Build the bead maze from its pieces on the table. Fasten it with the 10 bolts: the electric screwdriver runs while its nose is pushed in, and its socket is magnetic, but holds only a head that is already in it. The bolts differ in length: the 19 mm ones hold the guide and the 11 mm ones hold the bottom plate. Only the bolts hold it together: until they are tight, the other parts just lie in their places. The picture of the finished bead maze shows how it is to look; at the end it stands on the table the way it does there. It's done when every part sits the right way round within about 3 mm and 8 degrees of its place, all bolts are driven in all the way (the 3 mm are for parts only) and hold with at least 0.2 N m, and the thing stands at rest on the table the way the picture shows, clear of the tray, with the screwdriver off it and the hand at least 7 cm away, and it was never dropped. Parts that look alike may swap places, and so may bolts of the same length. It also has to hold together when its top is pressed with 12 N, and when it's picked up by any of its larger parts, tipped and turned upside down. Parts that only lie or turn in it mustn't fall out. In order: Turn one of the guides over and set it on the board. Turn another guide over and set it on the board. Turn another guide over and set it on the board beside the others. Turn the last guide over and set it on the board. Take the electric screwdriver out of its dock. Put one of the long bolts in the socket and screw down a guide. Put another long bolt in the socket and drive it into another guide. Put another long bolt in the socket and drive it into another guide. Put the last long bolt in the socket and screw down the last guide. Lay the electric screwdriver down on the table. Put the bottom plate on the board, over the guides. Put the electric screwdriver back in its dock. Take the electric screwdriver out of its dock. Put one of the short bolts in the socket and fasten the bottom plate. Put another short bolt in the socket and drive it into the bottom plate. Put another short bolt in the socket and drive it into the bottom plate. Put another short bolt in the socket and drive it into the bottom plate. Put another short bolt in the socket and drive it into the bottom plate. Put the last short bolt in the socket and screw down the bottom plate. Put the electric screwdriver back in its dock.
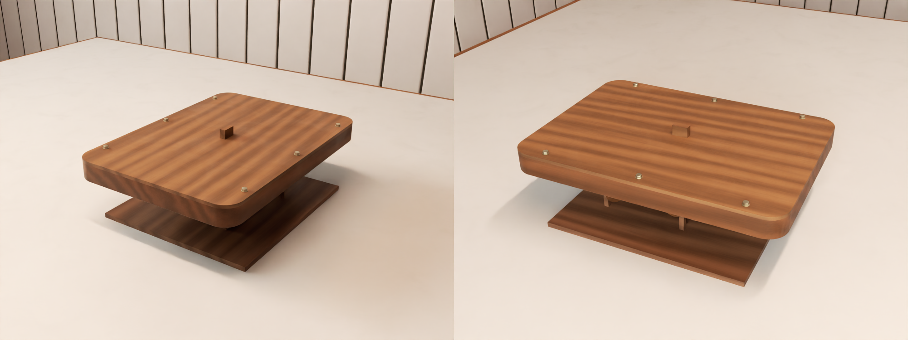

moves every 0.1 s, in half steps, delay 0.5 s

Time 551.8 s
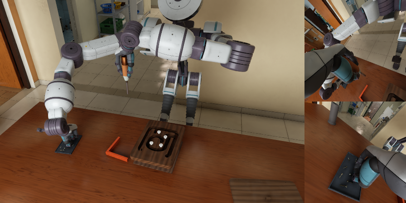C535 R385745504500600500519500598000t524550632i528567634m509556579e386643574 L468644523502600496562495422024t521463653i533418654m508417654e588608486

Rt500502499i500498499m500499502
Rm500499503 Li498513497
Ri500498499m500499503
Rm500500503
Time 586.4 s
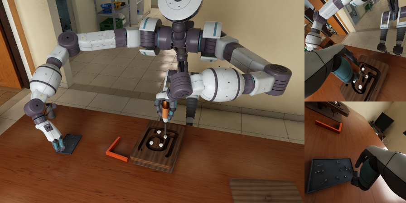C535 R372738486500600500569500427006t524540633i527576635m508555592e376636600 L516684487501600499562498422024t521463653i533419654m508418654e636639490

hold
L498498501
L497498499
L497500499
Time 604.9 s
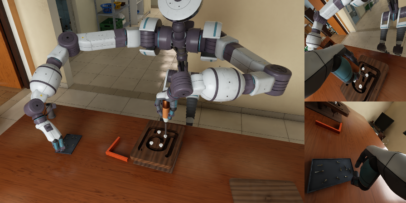C535 R372738486500600500569500427006t524540633i527576635m508555592e376636600 L517683487501600499562498422024t521463653i533419654m508417654e636639490

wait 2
L499496503
L499496507
L501498511
hold
L502500504
L500502500
hold
L500504500
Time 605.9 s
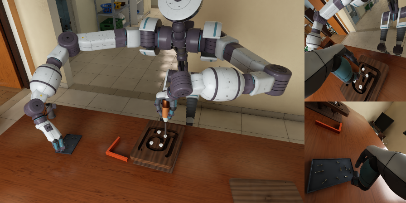C535 R372738486500600500569500427006t524540633i527576635m508555592e376636600 L516683487501600499562498422024t521463653i533419654m508417654e636639490

L500504500
L500506500
L500498500
hold
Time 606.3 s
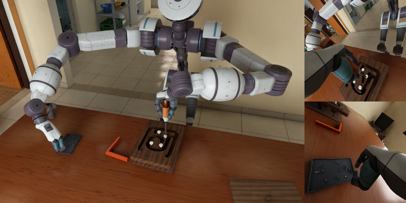C535 R372738486500600500569500427006t524540633i527576635m508555592e376636600 L517684488501600499562498422024t521463653i533419654m508417654e637639490

hold
hold
hold
hold
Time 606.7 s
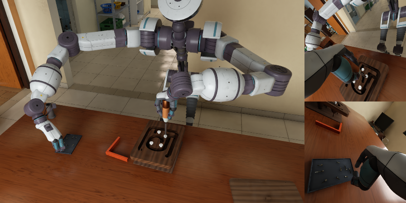C535 R372738486500600500569500427006t524540633i527576635m508555592e376636600 L517684488501600498562498422024t521463653i533419654m508418654e636640490

hold
hold
hold
hold
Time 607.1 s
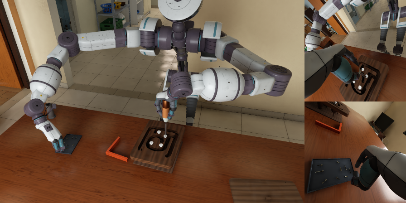C535 R372738486500600500569500427006t524540633i527576635m508555592e376636600 L517684488501600499562498422024t521463653i533419654m508417654e636640490

hold
hold
hold
hold
hold
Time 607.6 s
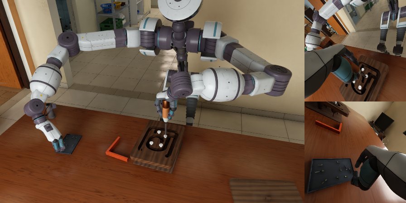C535 R372738486500600500569500427006t524540633i527576635m508555592e376636600 L517684488501600499562498422024t521463653i533419654m508417654e636640490

L498498501
L496500502
hold
hold
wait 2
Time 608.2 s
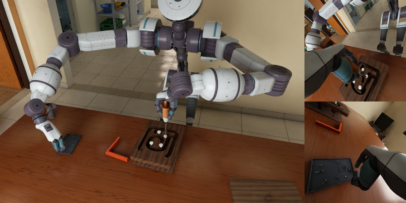C535 R372738486500600500569500427006t524540633i527576635m508555592e376636600 L517684488501600499562498422024t521463653i533419654m508417654e636640490

L499500498
hold
L502500499
hold
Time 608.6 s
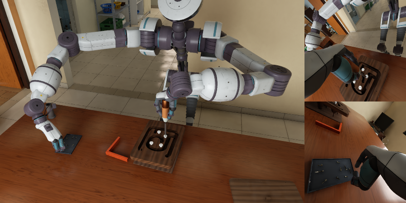C535 R372738486500600500569500427006t524540633i527576635m508555592e376636600 L516684488502600499562498422024t521463653i533419654m508418654e636640490

L503498501
L504498503
L502500504
L499500503
L497500504
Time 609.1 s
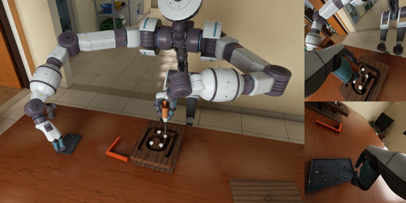C535 R372738486500600500569500427006t524540633i527576635m508555592e376636600 L516684488502600499562498422024t521463653i533419654m508418654e636640490

L496500502
L496498500
L496500497
L498500496m501513494
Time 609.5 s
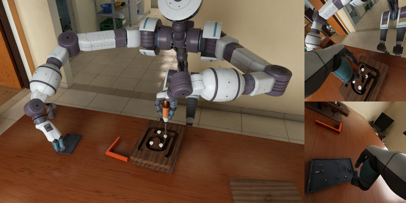C535 R372738486500600500569500427006t524540633i527576635m508555592e376636600 L517684488501600499562498422024t521463653i533419654m508418654e637640490

L500498496
hold
L503500496m499513495
L504500500
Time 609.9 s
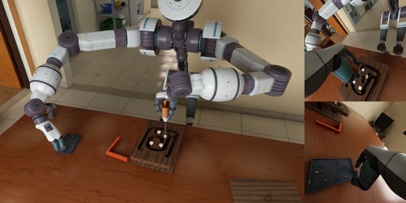C535 R372738486500600500569500427006t524540633i527576635m508555592e376636600 L516684489501600498562498422024t521463653i533419654m508418654e636640490

L505500502
L504500505
hold
L500498504
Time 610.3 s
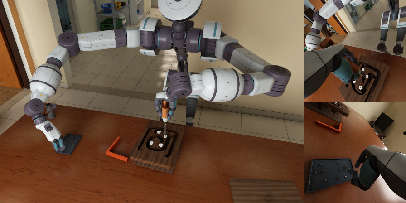C535 R372738486500600500569500427006t524540633i527576635m508555592e376636600 L516684488501600499562498422024t521463653i534419654m510417654e636640490

L498500505
L495500504
L494498501
L493500499
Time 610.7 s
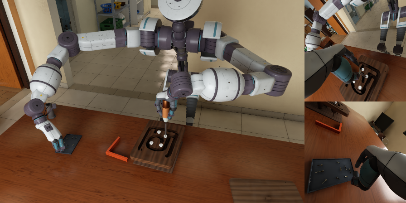C535 R372738486500600500569500427006t524540633i527576635m508555592e376636600 L517684488501600499562498422024t521463653i534419654m509417654e637640490

L496500497
L503498496
hold
L504500498
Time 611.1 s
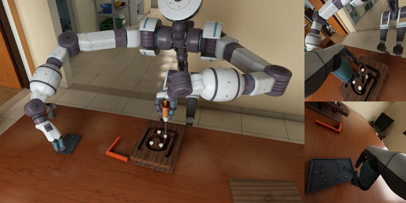C535 R372738486500600500569500427006t524540633i527576635m508555592e376636600 L517684489501600498562498422024t521463653i534419654m509417654e637640490

hold
hold
hold
hold
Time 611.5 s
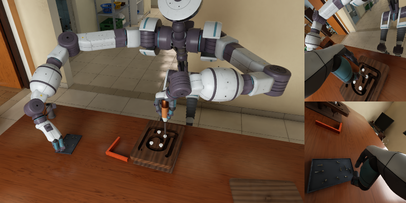C535 R372738486500600500569500427006t524540633i527576635m508555592e376636600 L516684489502600499562498422024t521463653i534419654m509417654e636640490

hold
L500496500
L500490500
Lt504475492
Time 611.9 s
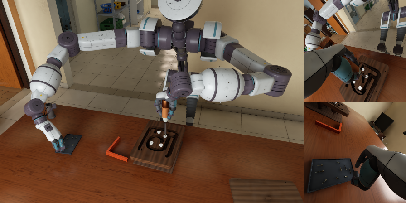C535 R372738486500600500569500427006t524540633i527576635m508555592e376636600 L516684488501600499562498422024t521463653i534419654m509417654e636640490

hold
hold
Lt503475492
hold
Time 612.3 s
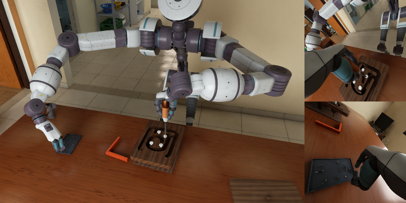C535 R372738486500600500569500427006t524540633i527576635m508555592e376636600 L516684488501600499562498422024t521463653i534419654m509417654e636640490

hold
hold
hold
hold
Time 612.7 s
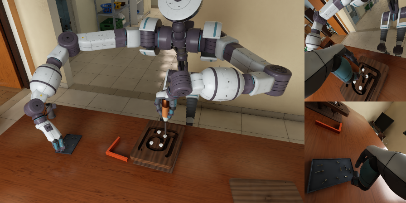C535 R372738486500600500569500427006t524540633i527576635m508555592e376636600 L516683488501600499562498422024t521463653i534419654m509417654e636640490

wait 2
L498496501
L495496503
L495498503
L496500502
hold
L501502502
L501504502
L500504500
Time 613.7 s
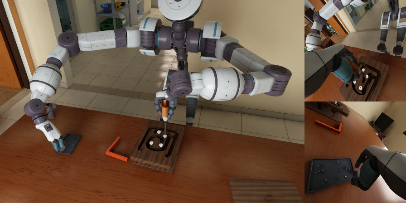C535 R372738486500600500569500427006t524540633i527576635m508555592e376636600 L516683488501600499562498422024t521463653i534419654m509417654e636639490

L500504500
L498506501
L500498500
hold
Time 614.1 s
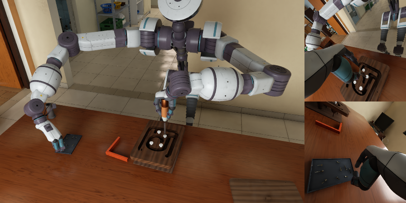C535 R372738486500600500569500427006t524540633i527576635m508555592e376636600 L515683489501600499562498422024t521463653i534419654m509417654e635640489

hold
hold
hold
hold
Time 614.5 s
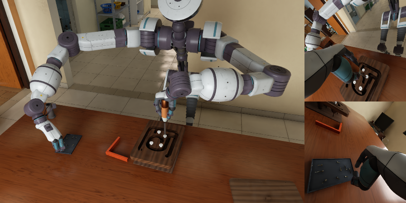C535 R372738486500600500569500427006t524540633i527576635m508555592e376636600 L515684489501600499562498422024t521463653i534419654m509417654e635640490

hold
hold
hold
hold
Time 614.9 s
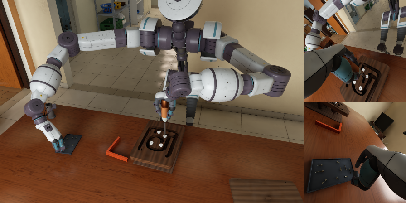C535 R372738486500600500569500427006t524540633i527576635m508555592e376636600 L515684489501600499562498422024t521463653i534419654m509417654e635640489

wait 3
Lt502475492
hold
L499498503
hold
L499500503t503475492
hold
hold
L498500501
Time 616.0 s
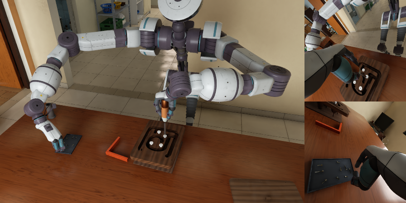C535 R372738486500600500569500427006t524540633i527576635m508555592e376636600 L515684489501600499562498422024t521463653i534419654m509417654e635640490

hold
L499500498
hold
L501500497
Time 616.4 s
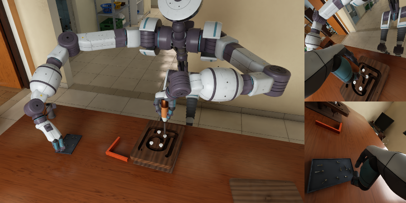C535 R372738486500600500569500427006t524540633i527576635m508555592e376636600 L515684489501600498562498422024t521463653i534419654m509417654e635640489

hold
L502500499
L503498501
L504500503
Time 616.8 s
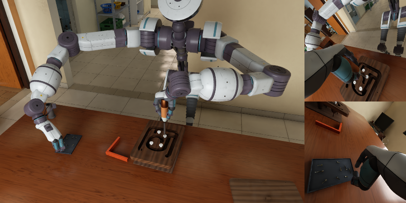C535 R372738486500600500569500427006t524540633i527576635m508555592e376636600 L515684489501600498562498422024t521463653i534419654m509417654e635640489

hold
L501498502
L499500503
L497500504
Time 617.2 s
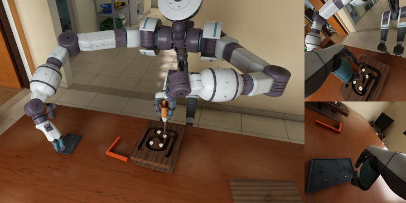C535 R372738486500600500569500427006t524540633i527576635m508555592e376636600 L515684489501600499562498422024t521463653i534419654m509417654e635640489

L496498502
L496500500
L496500497
L498498496
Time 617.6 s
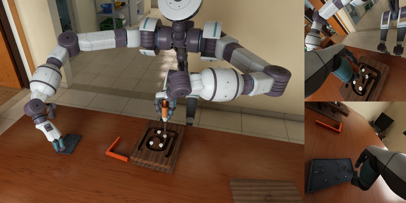C535 R372738486500600500569500427006t524540633i527576635m508555592e376636600 L516684489501600499562498422024t521463653i534419654m509417654e636640490

L500500496
L502500495
L503500496
L504498500
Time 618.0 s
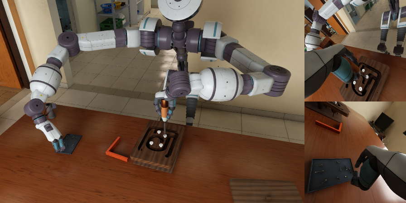C535 R372738486500600500569500427006t524540633i527576635m508555592e376636600 L515684489501600498562498422024t521463653i534419654m509417654e635640489

L506498504
L504498505
L503500505
L498500505
